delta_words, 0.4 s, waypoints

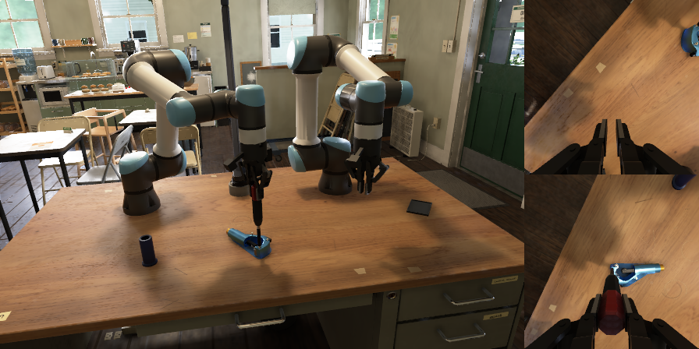R -36 424 956, 1 100 -1, -62 1 79, 27. L 284 428 969, 0 100 -1, -79 1 62, 12. Camera 659, -2 37 93, 100 4 0

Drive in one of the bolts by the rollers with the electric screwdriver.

R down 6 close 27
